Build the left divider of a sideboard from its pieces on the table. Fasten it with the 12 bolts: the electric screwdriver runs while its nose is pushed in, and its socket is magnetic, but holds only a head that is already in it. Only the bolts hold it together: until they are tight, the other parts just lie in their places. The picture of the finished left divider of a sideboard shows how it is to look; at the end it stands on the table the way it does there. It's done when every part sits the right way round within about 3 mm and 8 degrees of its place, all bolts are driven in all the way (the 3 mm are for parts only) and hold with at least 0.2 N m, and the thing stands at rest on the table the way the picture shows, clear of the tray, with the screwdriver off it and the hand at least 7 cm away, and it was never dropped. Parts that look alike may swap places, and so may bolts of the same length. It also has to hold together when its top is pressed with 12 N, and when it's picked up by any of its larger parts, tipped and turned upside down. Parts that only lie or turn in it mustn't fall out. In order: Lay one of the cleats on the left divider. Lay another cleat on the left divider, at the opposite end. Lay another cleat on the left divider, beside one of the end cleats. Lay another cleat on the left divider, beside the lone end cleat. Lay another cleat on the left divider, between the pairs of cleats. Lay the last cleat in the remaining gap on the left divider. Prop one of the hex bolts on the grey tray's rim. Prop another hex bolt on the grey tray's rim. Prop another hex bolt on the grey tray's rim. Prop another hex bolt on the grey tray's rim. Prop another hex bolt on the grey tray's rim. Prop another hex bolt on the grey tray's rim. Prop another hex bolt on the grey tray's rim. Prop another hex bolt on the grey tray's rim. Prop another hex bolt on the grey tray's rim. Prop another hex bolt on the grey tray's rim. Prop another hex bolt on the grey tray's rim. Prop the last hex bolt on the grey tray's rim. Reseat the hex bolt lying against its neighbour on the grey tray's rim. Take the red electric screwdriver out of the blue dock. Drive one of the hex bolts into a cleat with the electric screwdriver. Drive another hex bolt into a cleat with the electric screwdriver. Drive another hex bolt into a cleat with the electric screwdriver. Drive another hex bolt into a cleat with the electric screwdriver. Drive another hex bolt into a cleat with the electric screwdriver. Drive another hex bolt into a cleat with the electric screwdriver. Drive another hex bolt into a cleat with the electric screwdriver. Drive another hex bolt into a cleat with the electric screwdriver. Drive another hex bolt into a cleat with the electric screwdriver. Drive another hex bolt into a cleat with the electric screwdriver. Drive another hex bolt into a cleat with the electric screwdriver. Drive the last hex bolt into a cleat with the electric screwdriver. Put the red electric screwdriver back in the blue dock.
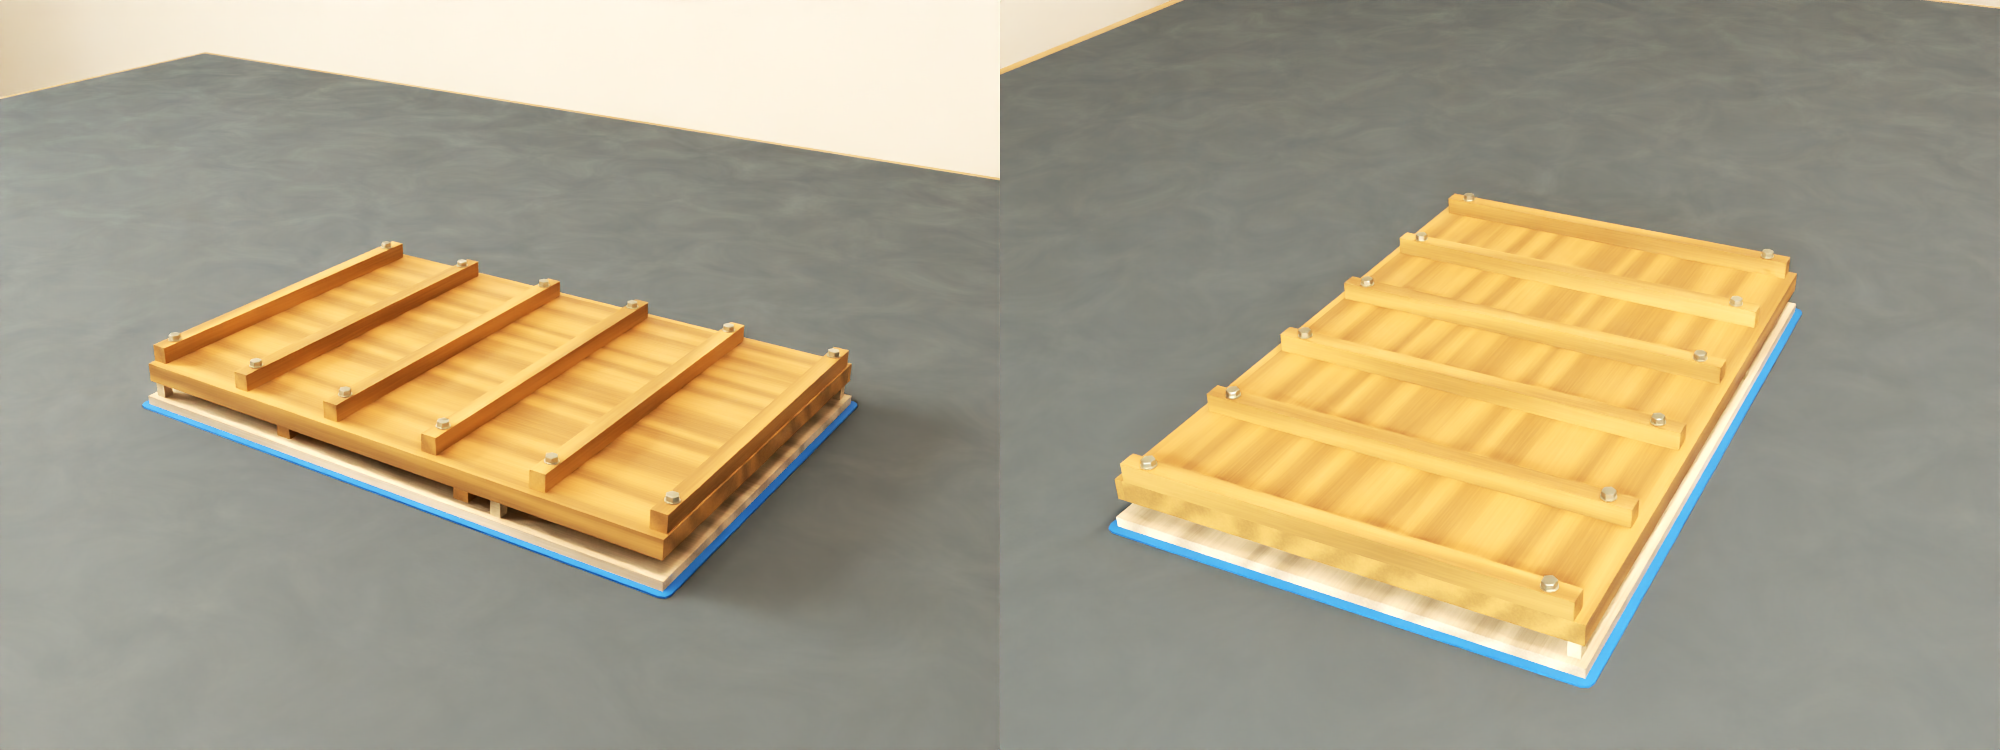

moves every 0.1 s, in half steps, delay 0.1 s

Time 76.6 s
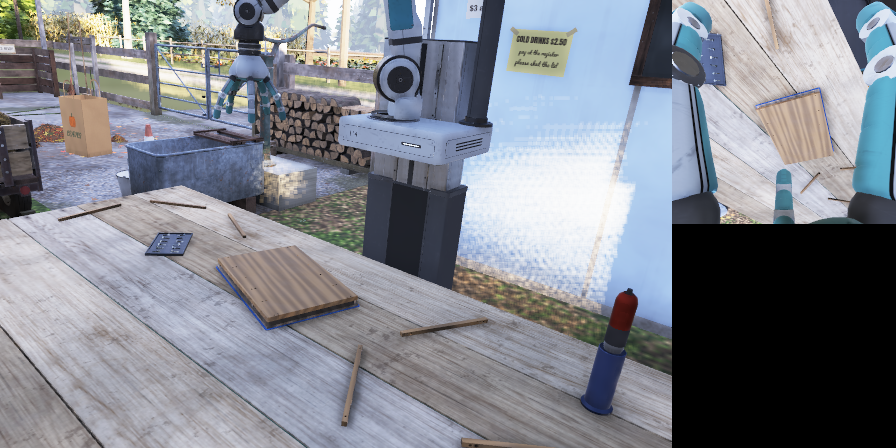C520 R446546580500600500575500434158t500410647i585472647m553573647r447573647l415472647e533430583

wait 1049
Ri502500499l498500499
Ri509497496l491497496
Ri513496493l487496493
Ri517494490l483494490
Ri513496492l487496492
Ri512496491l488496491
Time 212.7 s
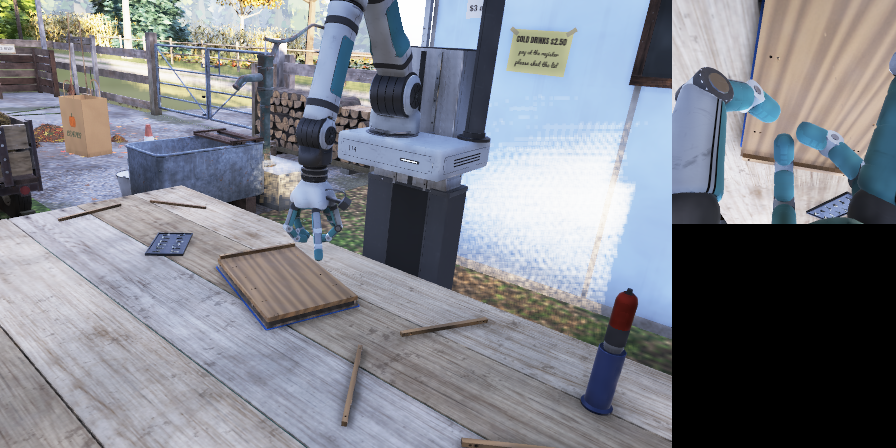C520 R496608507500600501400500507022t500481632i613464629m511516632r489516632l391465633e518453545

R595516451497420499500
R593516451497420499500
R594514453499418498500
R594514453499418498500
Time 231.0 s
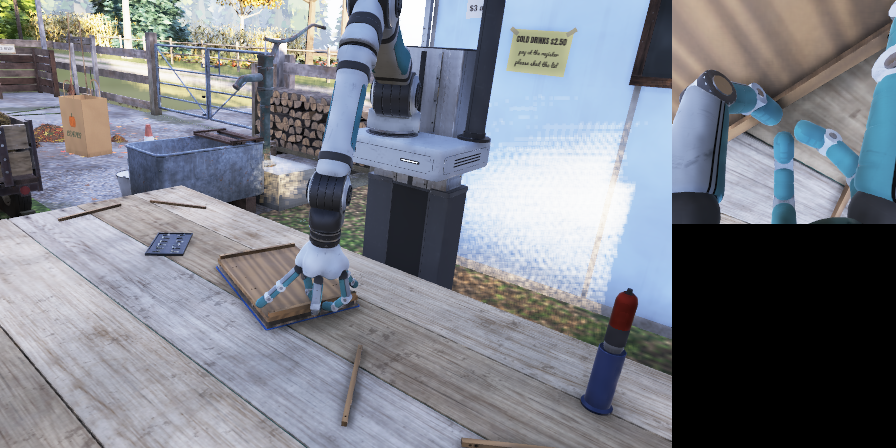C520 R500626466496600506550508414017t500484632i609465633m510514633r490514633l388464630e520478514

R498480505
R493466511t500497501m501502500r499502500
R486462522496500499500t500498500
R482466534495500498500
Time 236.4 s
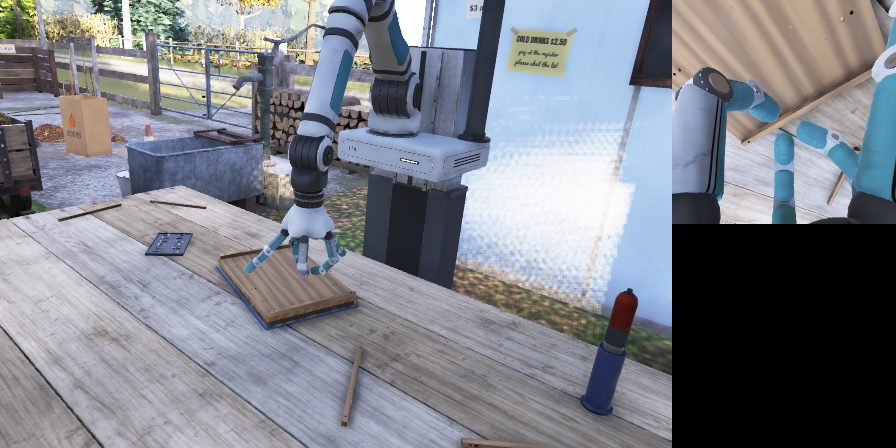C520 R493610477500600500551500414022t500481633i609465633m511515633r489516633l388464630e518464529

R519488426500468500500
R523510407500462500500
R525524405500460500500
R523528407500460500500
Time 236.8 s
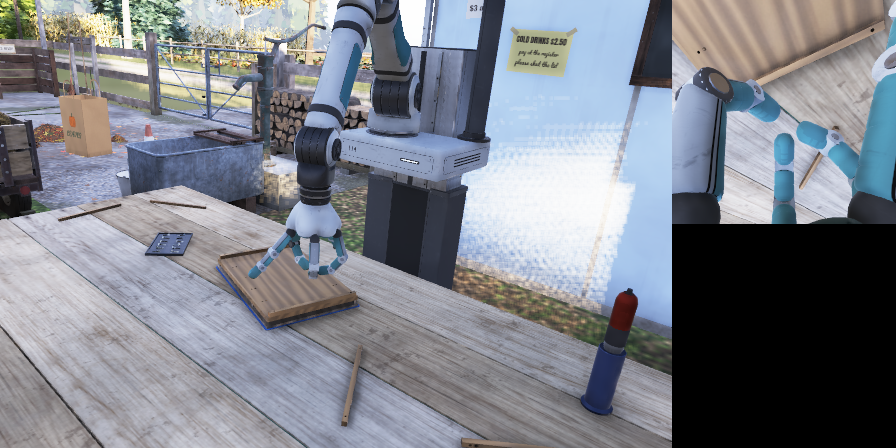C520 R497607462500600500568500427022t500481633i609465633m511515633r489516633l388464630e521467524

R521528408497458499500
R521528406497458499500
R523528406498460501500
R525526405498460501500
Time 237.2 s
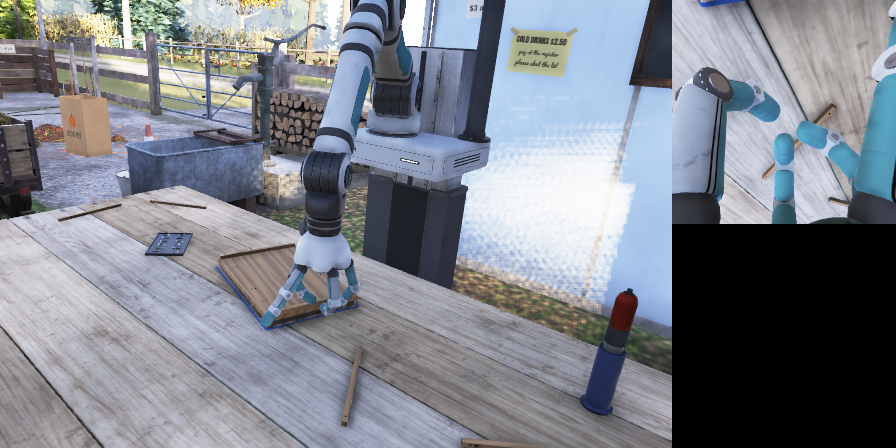C520 R501613443500600500586500449022t500481633i609465633m511515633r489516633l388464630e522481512

R522524410497462499500
R518518424497468499500
R512512447498478501500
R506504475498490501500
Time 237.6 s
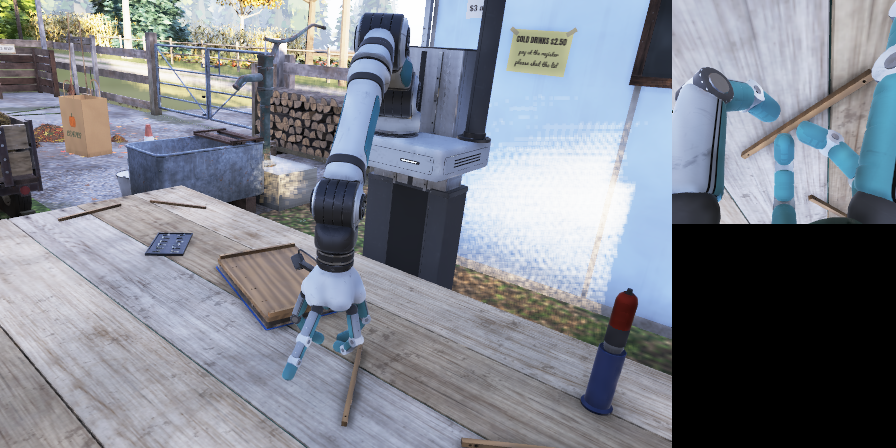C520 R506620421500600501598500478022t500481633i609465633m511515633r489516633l388464630e525499502

hold
hold
hold
hold
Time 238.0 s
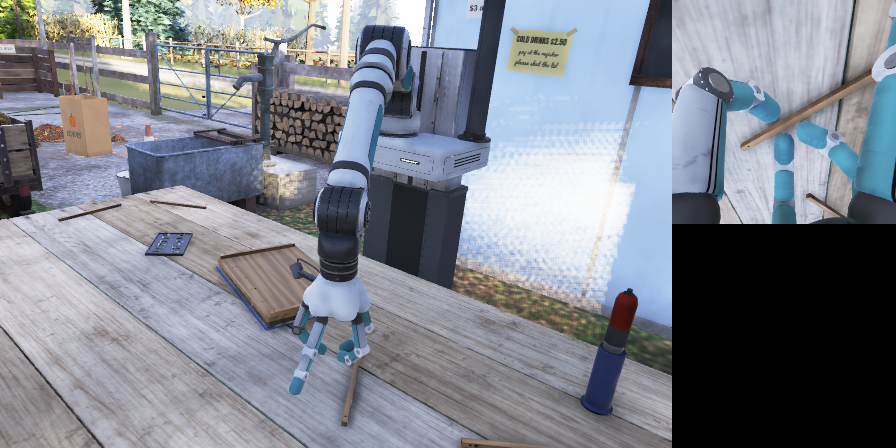C520 R507621417500600500599500483022t500481633i609465633m511515633r489516633l388464630e526502501

hold
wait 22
R507504502
R521518499
R533532497
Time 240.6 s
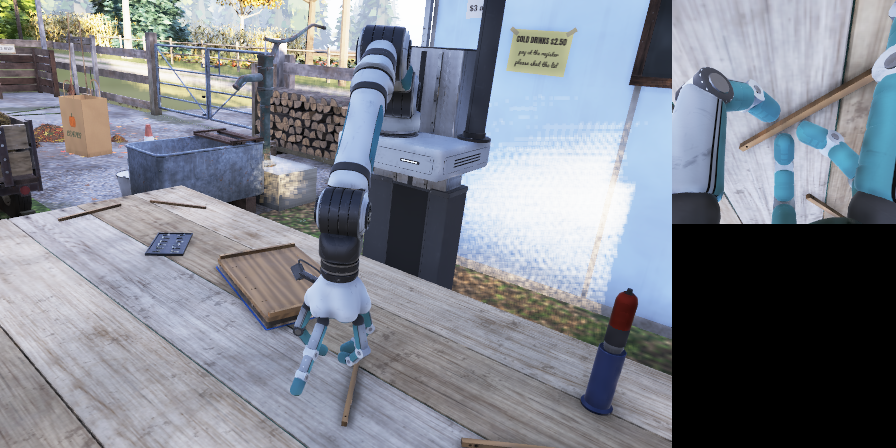C520 R508622417500600500598500483022t500481633i609465633m511515633r489516633l388464630e526502501

R539538497
R535536498
R525532498
R513528500
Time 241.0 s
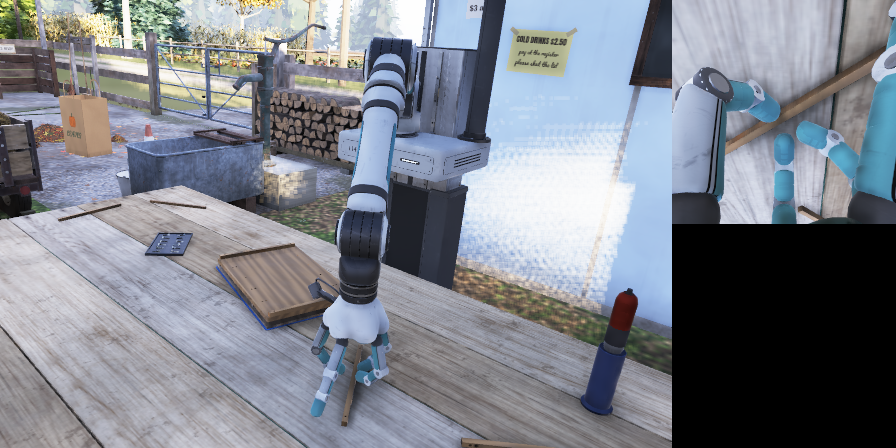C520 R516630416500600500598500483022t500481633i609465633m511515633r489516633l388464630e529508499

R505522502
R501514502
hold
Ri505498495
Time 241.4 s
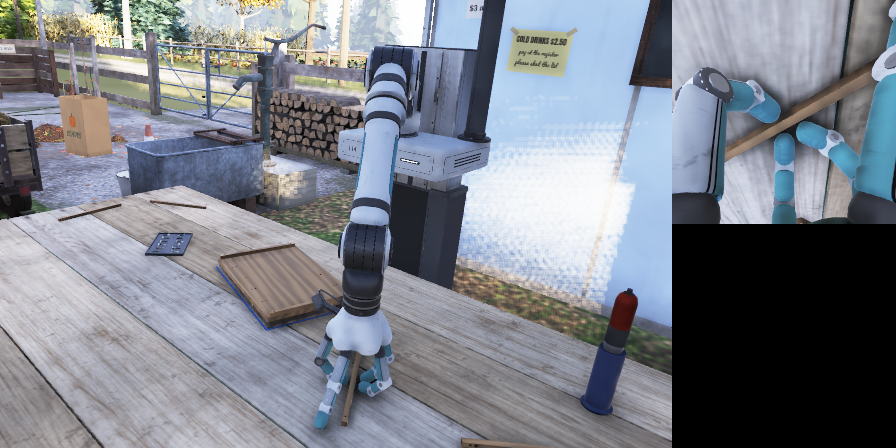C520 R517634415500600500598500483022t500481632i609465633m511515632r489516632l388464630e530512498

Ri506498494
R499502504
Ri504499496r499500501
hold
R499498504
R498496505t500502501i501499499m499499501r501498501l499500499
Rt500505500m497496500r503496500
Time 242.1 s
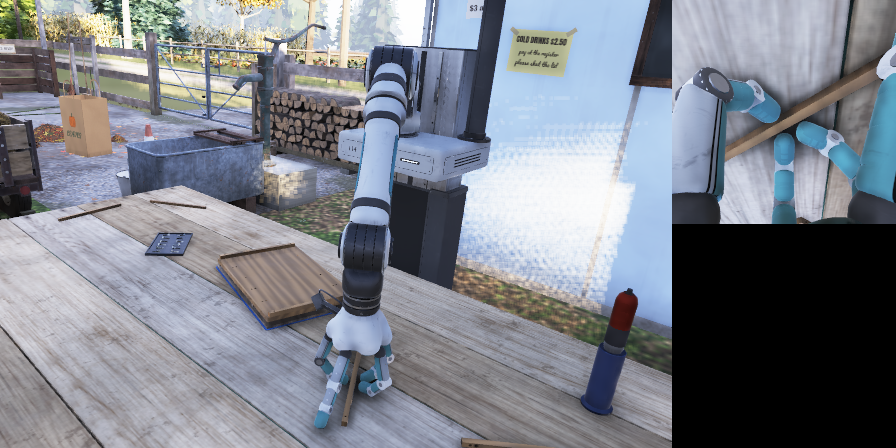C520 R517634416500600500598500483022t500481632i612464630m511515632r489516633l388464630e530512498

R499498504
Rt500505500m497496500r503495500
Rt500505500m497496500r503496500
Rt500505500m497496500r503496500
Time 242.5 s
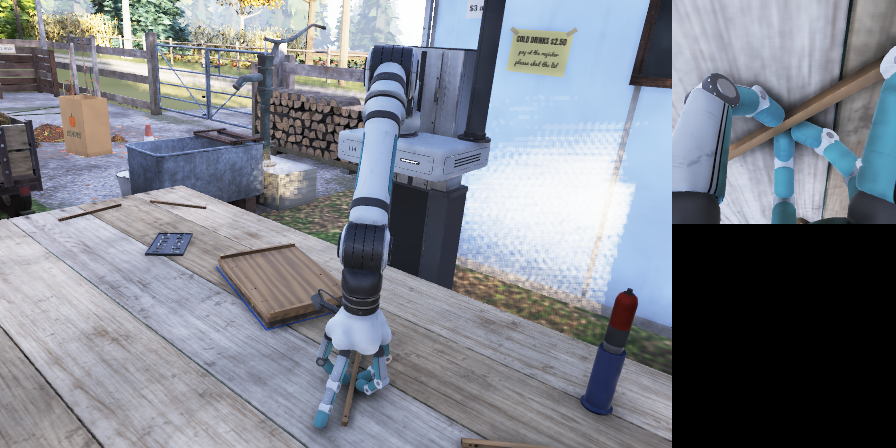C520 R517634416500600500598500483011t500487633i613463629m508511633r492511633l389464631e530511498

Rt500501500m497496500r502498500
Rt500501499m499499499r501499499
Ri498501502m499499498l500500499
R499488504500502500500t500502498i497501502r501499498l501500501
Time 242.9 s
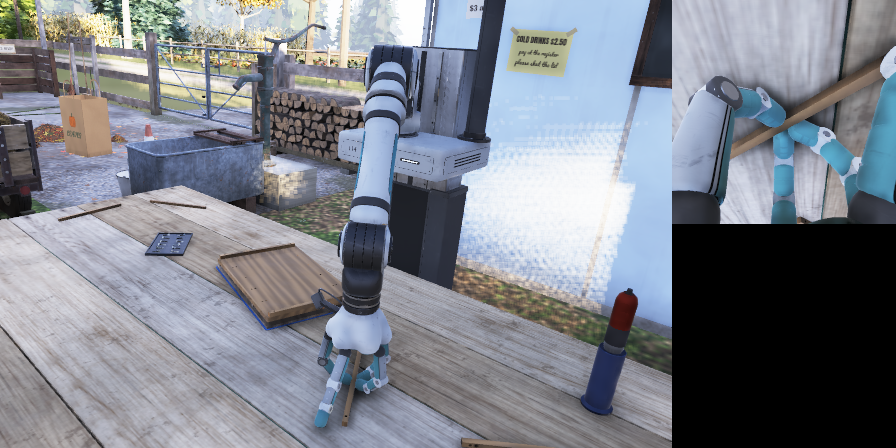C520 R517634416500600500598500483008t500488633i613463629m507510633r493510633l389464631e530511498

R500460506i497501503
R496440518500504500500i498501502
R487440542500512500500i496501503
R475454568500520500500i498501501l501500500
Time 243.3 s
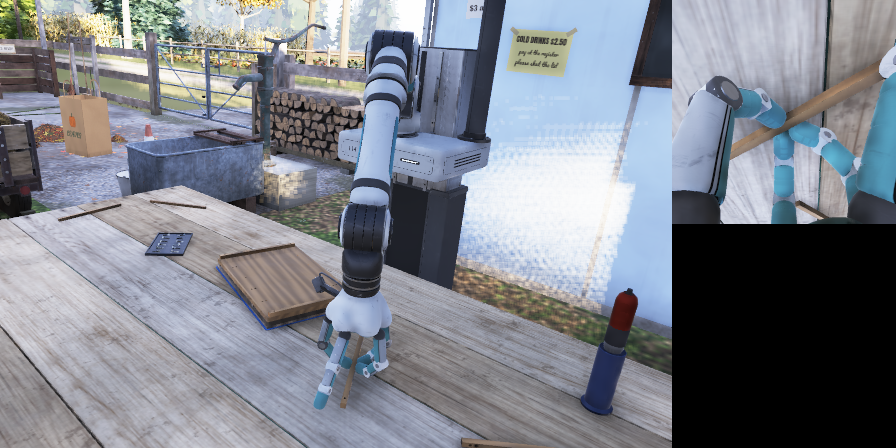C520 R517627417500600500598500481008t500488633i610464632m507510633r493510633l391464633e530504499

R465472588500526500500
R460486600500530500500i499501501
R460492605500532500500l502501502
R462492604502532499500
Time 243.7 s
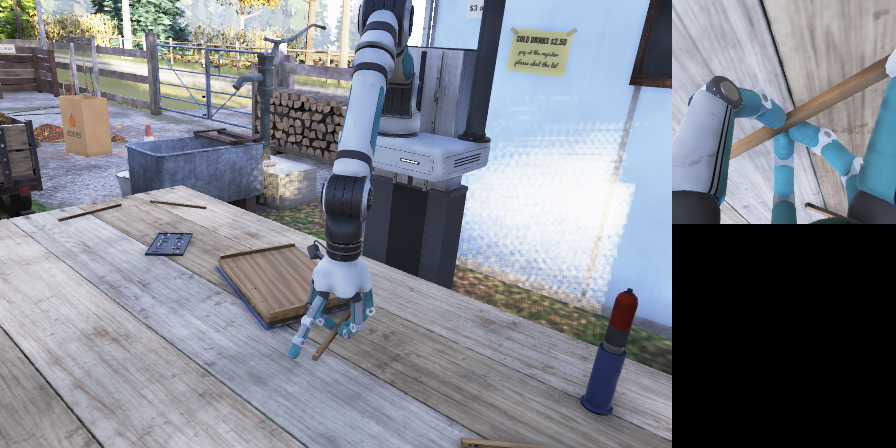C520 R510621435500600499593500463008t500488633i607465633m507510633r493510633l392465633e526487507

R461490602502530499500
R461488602500530500500
R461488602500530500500
R463488603502530499500
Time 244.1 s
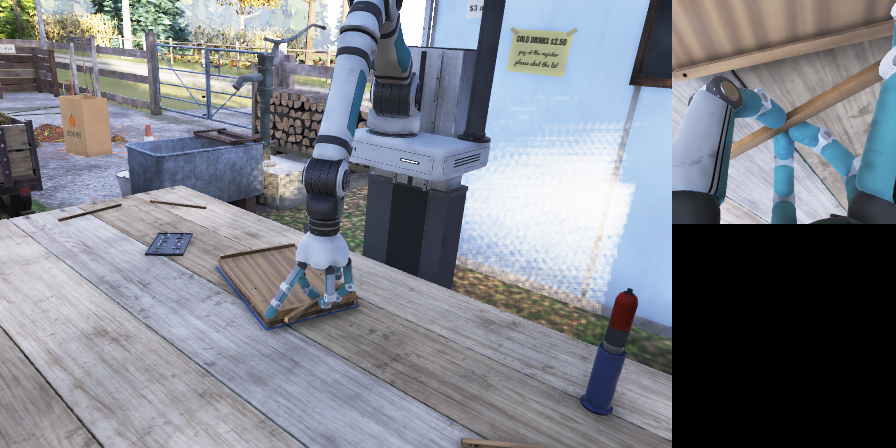C520 R500619460500600499580499439008t500488633i606466635m507510633r493510633l394466635e521475517

R466488605503530501500
R468488604503530501500r500499500
R468490604502530499500
R469492595500528500500
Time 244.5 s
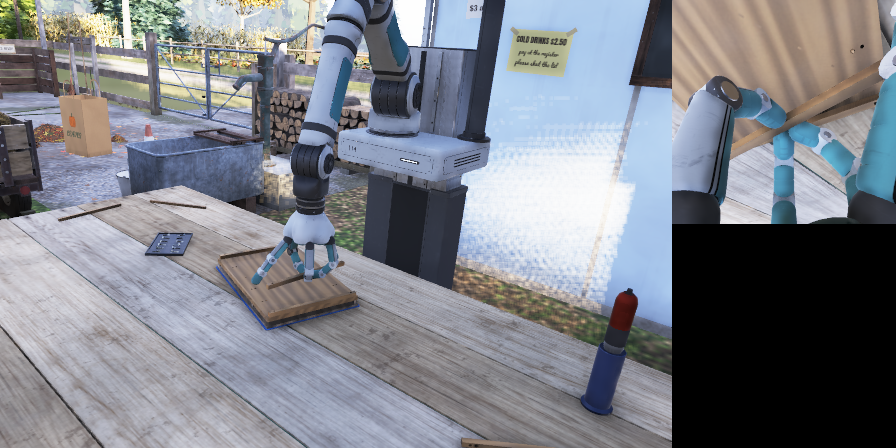C520 R492616483500600499564500423008t500488633i606466635m507510633r493510633l394466635e516466527

R472494579500524500500r501499499
R481494555502516499500
R490496527503508501500
hold
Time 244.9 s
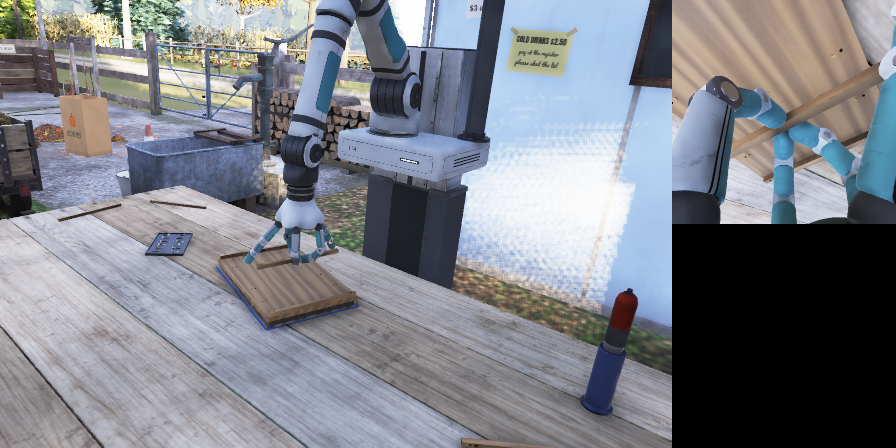C520 R487615497500600499551499414008t500488633i606466635m507510633r493510633l394466635e512461535

hold
hold
hold
hold
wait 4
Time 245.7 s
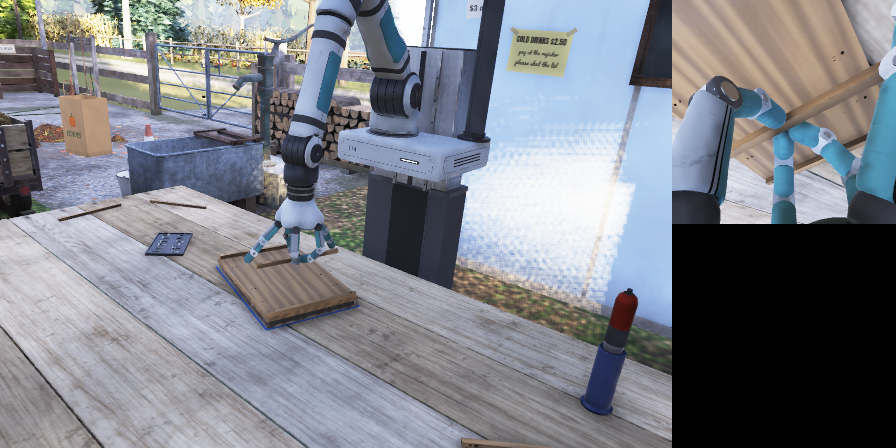C520 R487615497500600500550500414008t500488633i606466635m507510633r493510633l394466635e512461535

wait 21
R501502497
R504512482503500501500
R507520466505498502500
R509524457506498504500
R507524459506500504500
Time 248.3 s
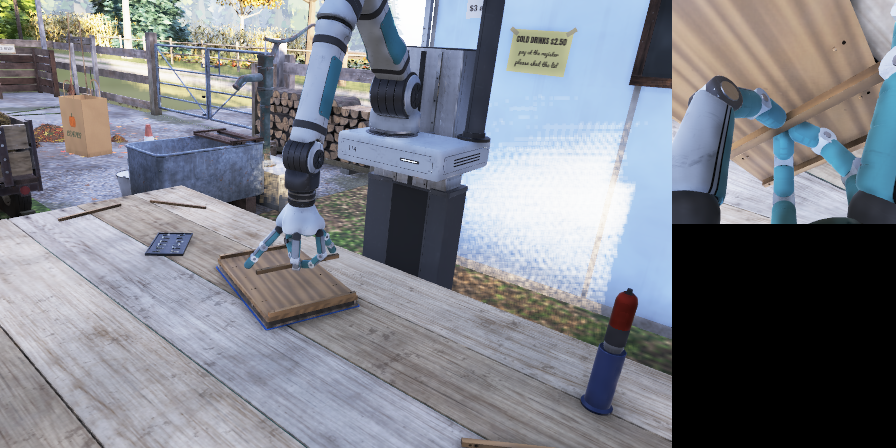C520 R488618493499600502551503414008t500488633i606466635m507510633r493510633l394466635e512464531

R507522464505500502500
R507518470503498503500
R506512479
R504508486501500502500
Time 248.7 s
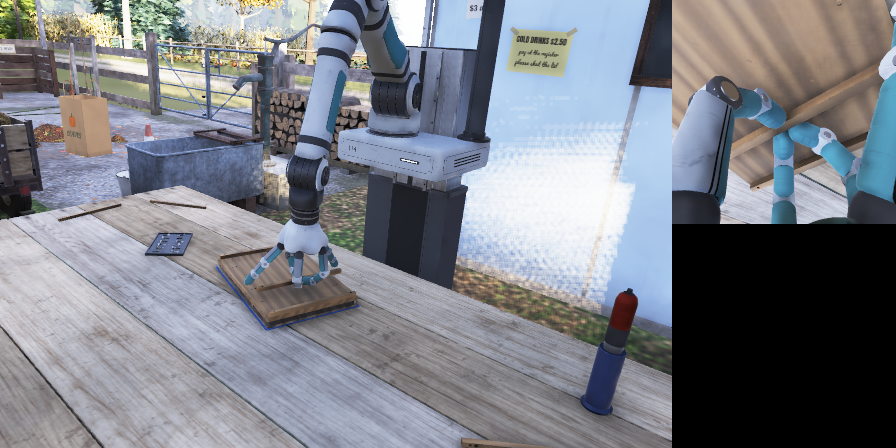C520 R489623485496600506551507414008t500488633i606466635m507510633r493510633l394466635e513471524

R502504493
R501502496
R499502496500500500500
R499502498
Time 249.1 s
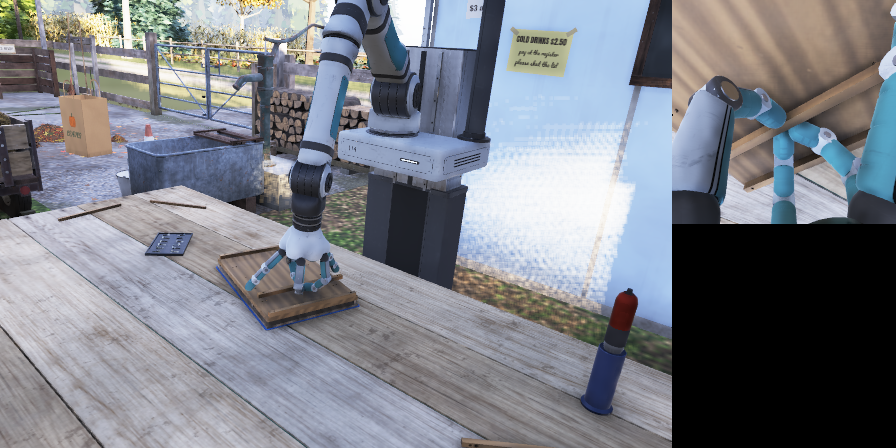C520 R490625482495600507551509415008t500488633i606466635m507510633r493510633l394466635e514473522

hold
hold
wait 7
R501500502
R501504502
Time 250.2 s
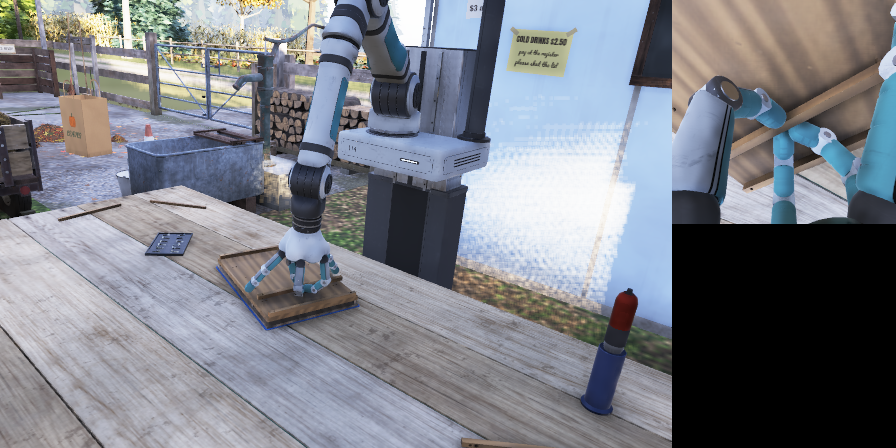C520 R490625482495600507551509415008t500488633i606466635m507510633r493510633l394466635e514473521

R501508504
R501508504
R499506504
R499502503
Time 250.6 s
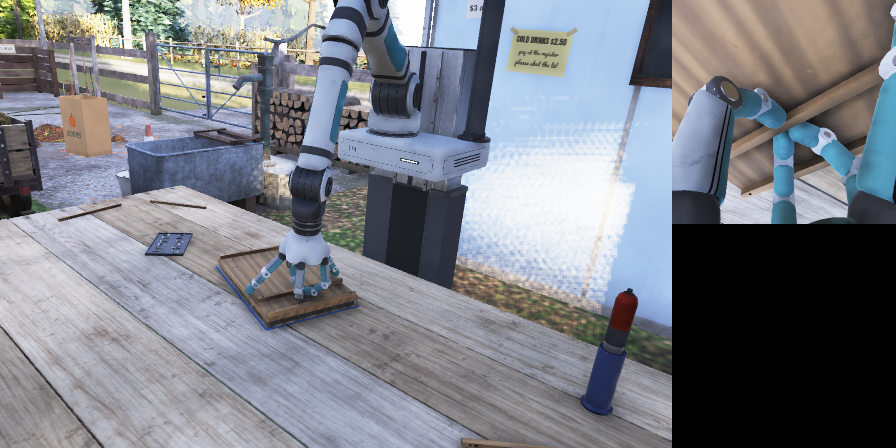C520 R490627482495600507551509415008t500488633i606466635m507510633r493510633l394466635e513474520

Rm500498499
hold
hold
hold
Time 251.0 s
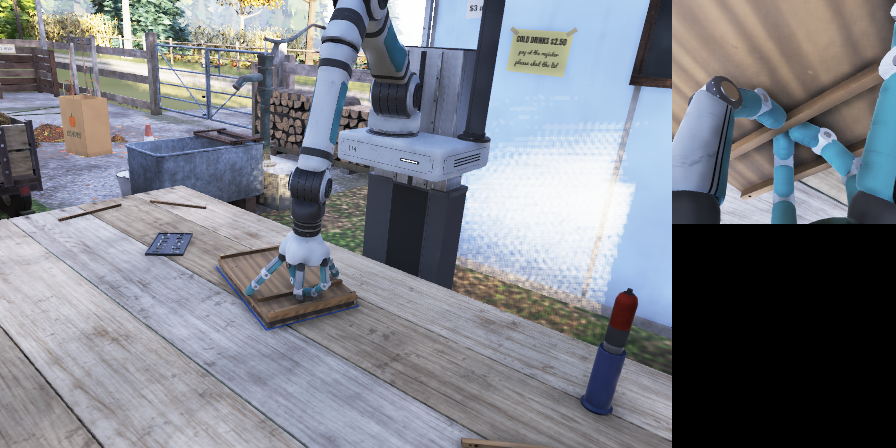C520 R490628482495600507551509415008t500489632i606466635m507510633r493510633l394466635e513475520

Rm500499499
Rt500501500
Rt500499500m500501500r500501500
Rr499501500
Rt500498500m501501500
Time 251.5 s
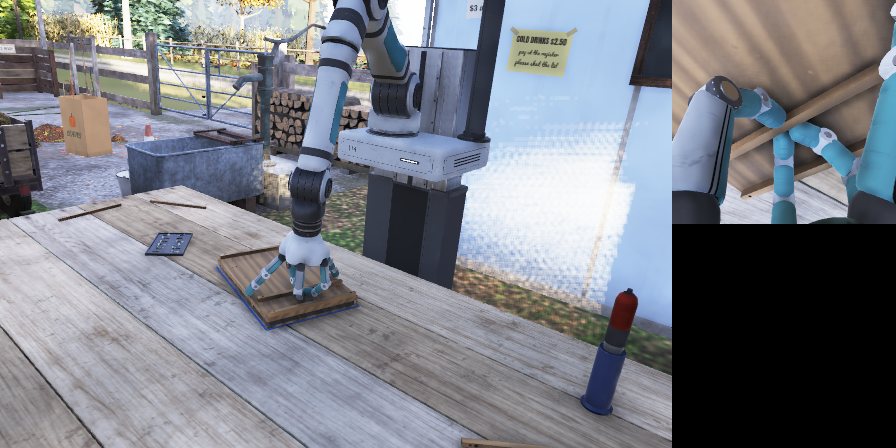C520 R490628482495600507551509415008t500488633i606466635m507510632r493510633l394466635e513475520

Rm501501500r499502500
Rt500496500m503503500r498503500
Rr497504500
hold
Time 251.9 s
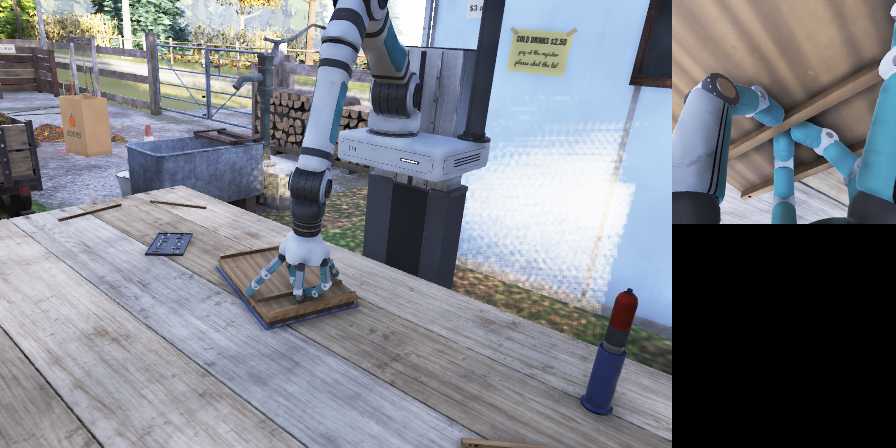C520 R490628482495600507551509415012t500486633i606466635m508511632r492511632l394466635e513475520

hold
hold
R501496502r500500501
R501494502
R501494504502500499500i503499498l497499498
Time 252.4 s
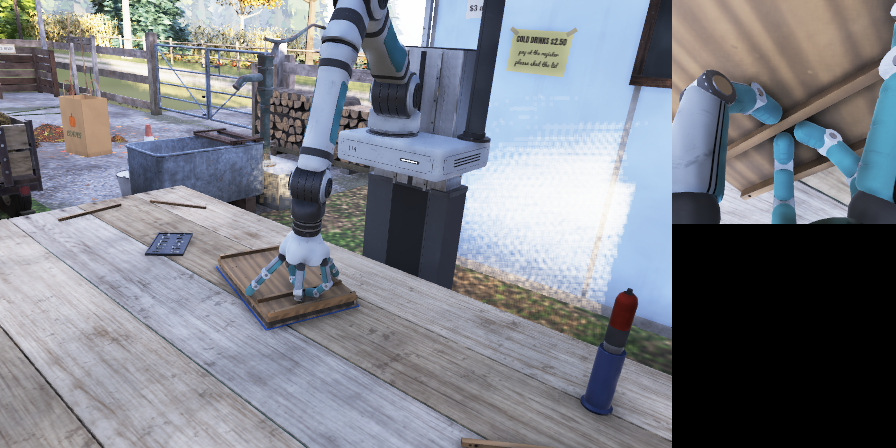C520 R490627482495600507551509415018t500483633i606466635m510514632r489514633l394466635e513475520

R500496506502502499500i505498496l495498496
R498498505i505498495l495498495
R496498506i504498496
Rr500500499l497499497
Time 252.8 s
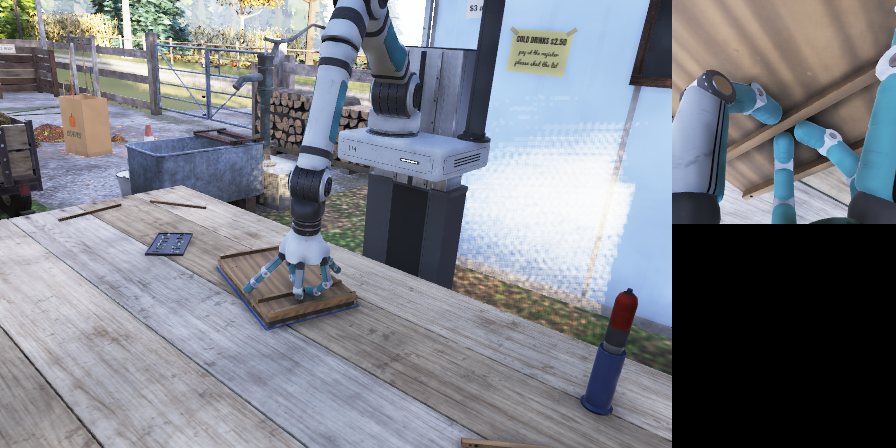C520 R490627483496600508551509414018t500483633i610464632m510514632r490514633l390464632e513474520

Ri504499496
R503500497
R506502492
R506500494i502499498
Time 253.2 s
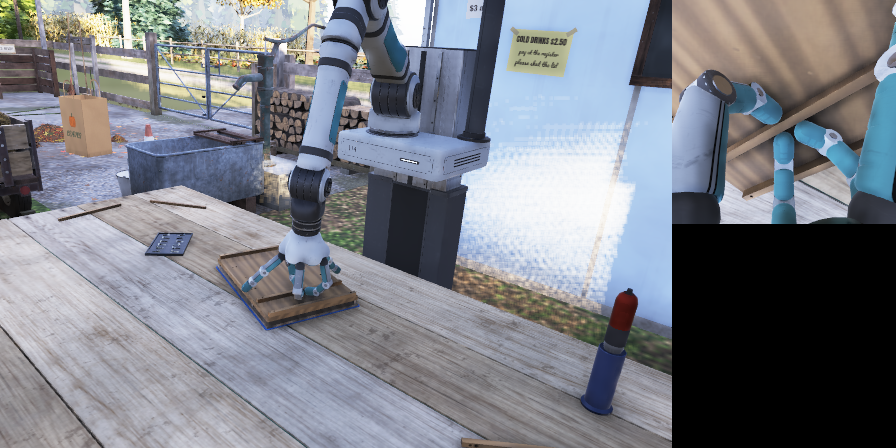C520 R490627482496600508551509414018t500483633i610464632m510514632r490514632l387463629e513475520

R505498496
hold
Ri503499497
R498496505
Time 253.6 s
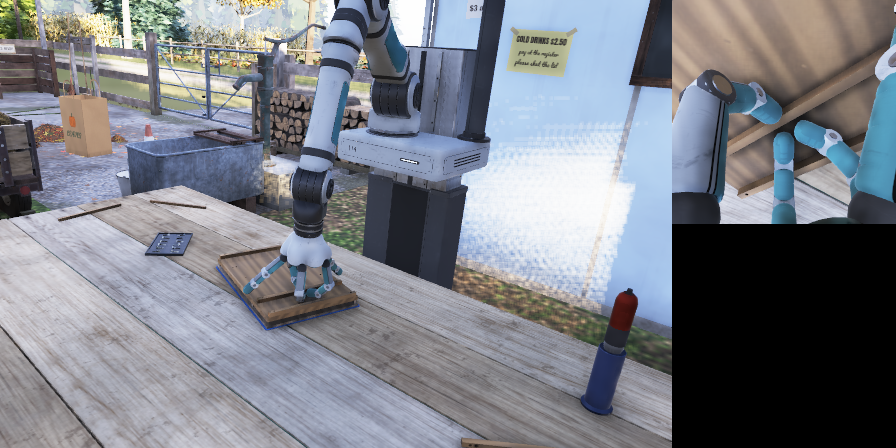C520 R491627481496600508551510414018t500483633i610464631m510514632r490514632l387463629e514475519

R496494508i503499497
R496490506
R499486503
R503488497
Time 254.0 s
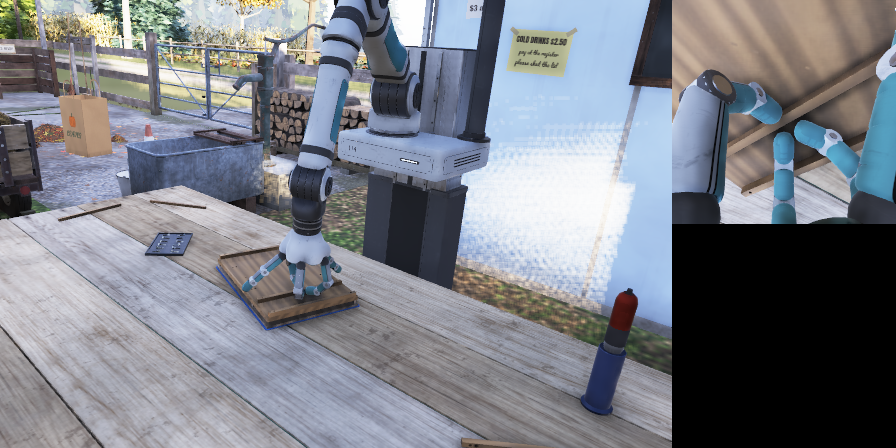C520 R490626482496600508551509414018t500483633i611464631m510514632r490514632l387463629e514474520

R508492493
R508496491
R506500492
R505504496
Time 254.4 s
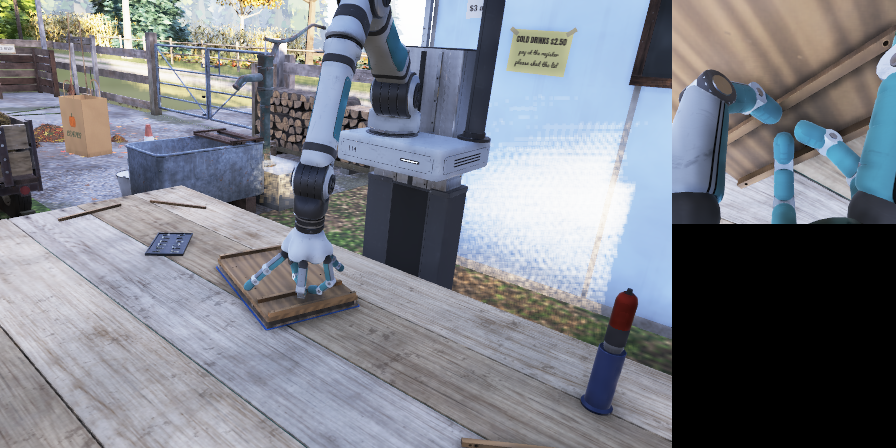C520 R491625480495600508551510414018t500483633i611464631m510514632r490514632l387463629e515473520

R502504499
R499504503
R499504503
hold
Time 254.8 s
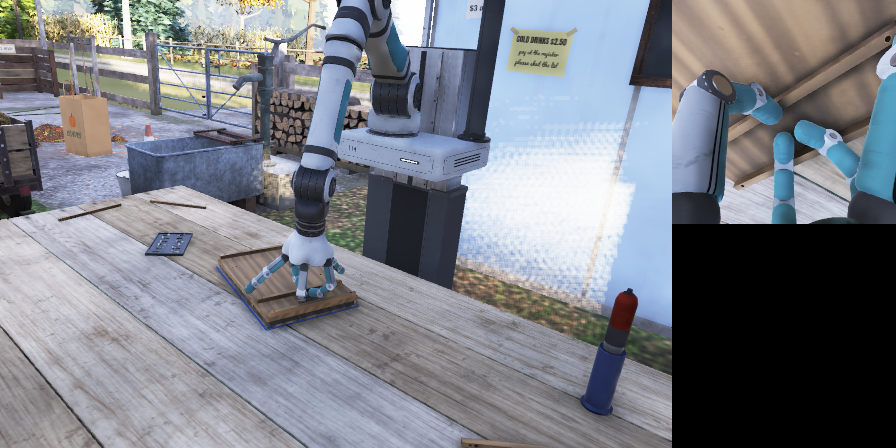C520 R492626479496600508551510414018t500484632i611464631m510514632r490514632l387463629e515475519

Rt500499501
hold
R499496503
R499482503
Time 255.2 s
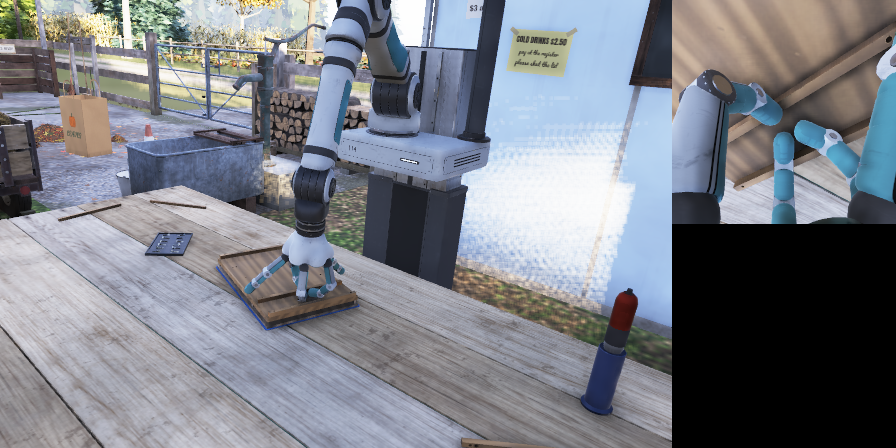C520 R492626479496600509551510414018t500484632i611464631m510514632r490514632l387463629e515475519

R496468506t500497501m501502500r499501500
R490464520496500499500t500498500
R484466533494500496500
R478468539492500496500
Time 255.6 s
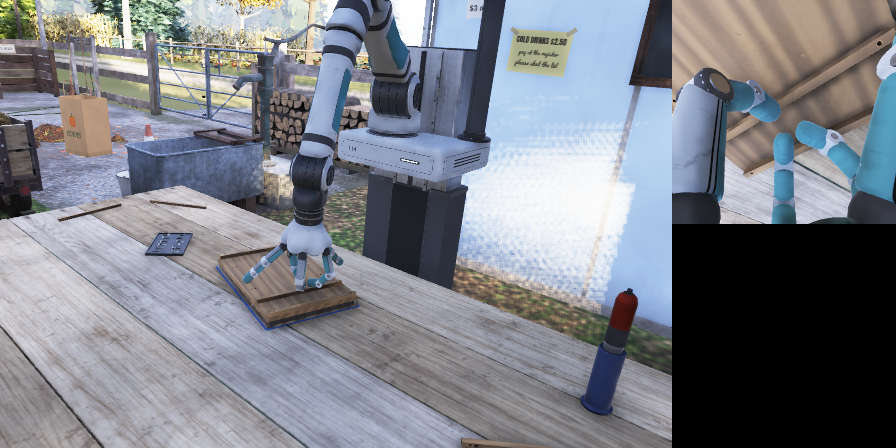C520 R490620482496600507551508414021t500481633i611464631m511515632r489515632l387463629e515470523

R476470540492500496500
R479476537494500496500
R481480530494500496500
R489488518
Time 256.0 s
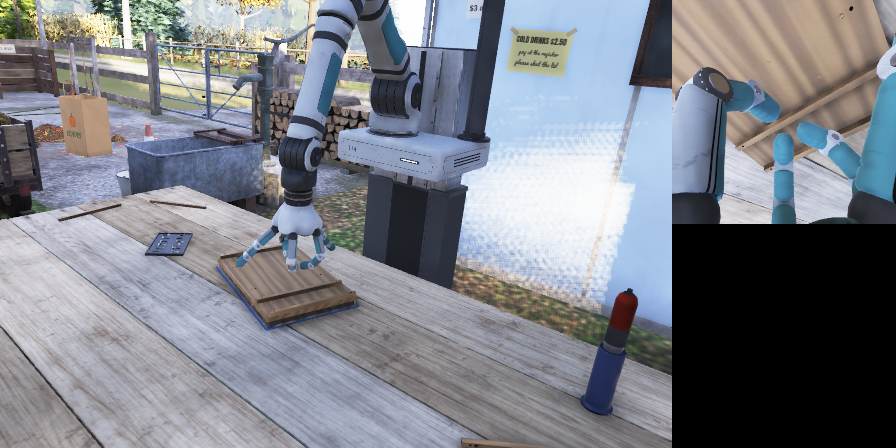C520 R486614489499600501551501414022t500481633i611464631m511515632r489515632l387463629e513464531

hold
hold
hold
hold
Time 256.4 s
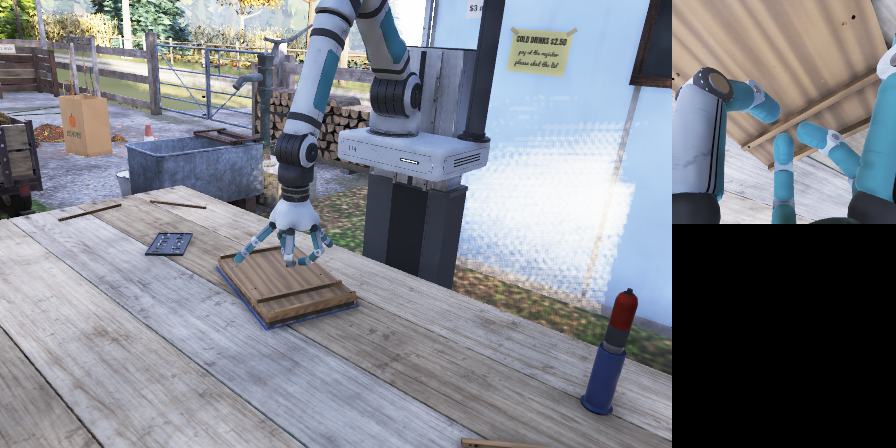C520 R485614490500600500551500414022t500481633i611464631m511515632r489515632l387463629e512463533

R499498503
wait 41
R499486503
R498460505
R487446519500502500500
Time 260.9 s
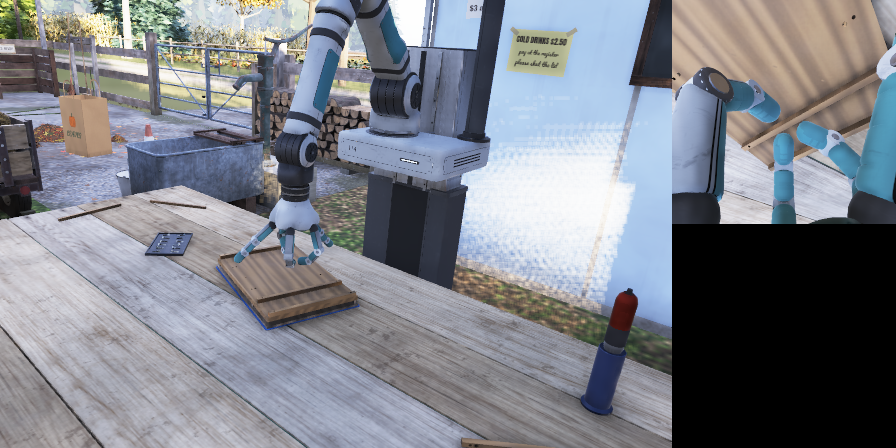C520 R485613490500600501551501414022t500481633i611464631m511515632r489515632l387463629e512462534

R469454544500506500500
R453474567500510500500
R447496579500512500500
R444508585500512500500
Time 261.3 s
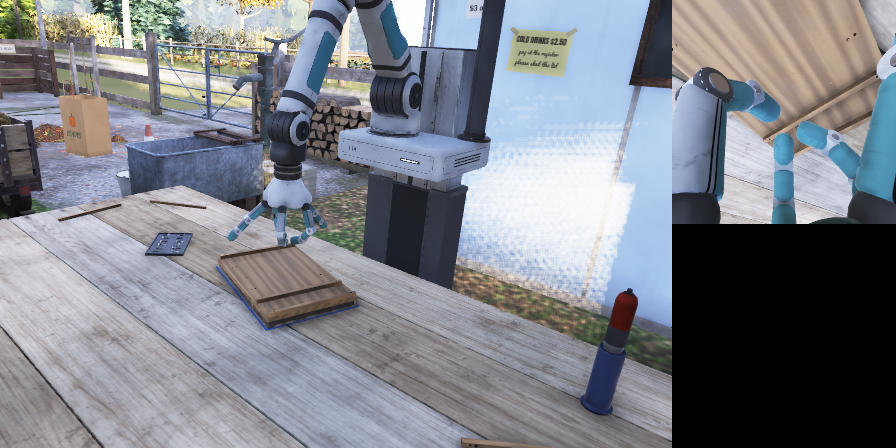C520 R478604499500600500547500412022t500481633i611464631m511516632r489515632l387463629e513456543

R442510585500512500500
R442510590500512500500
R442510590501512502500
R444508589503512501500
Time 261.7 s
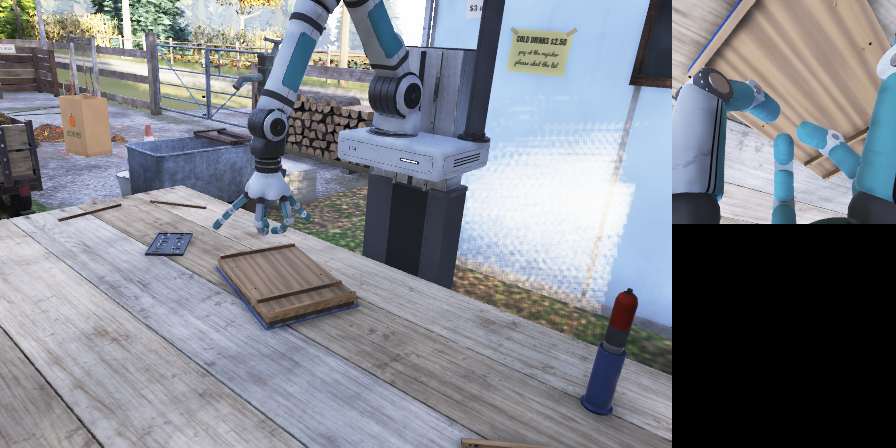C520 R467606515501600500540500408022t500481633i611464631m511516632r489515632l387463629e505456551

R444508589503510501500
R441508588501512502500
R441508588500512500500
R441508586500512500500
